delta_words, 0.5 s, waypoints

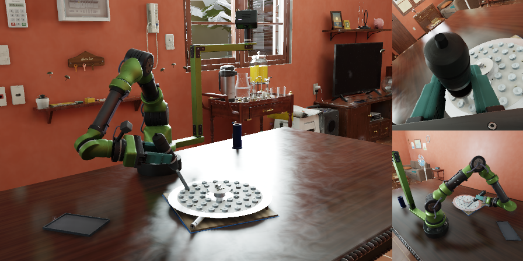R -97 307 1112, 94 20 29, 21 34 -92, 36. Camera 1228, -1 21 98, 100 3 0

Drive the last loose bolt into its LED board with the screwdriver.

R right 2 down 4 away 2 tipaway 0 close 10
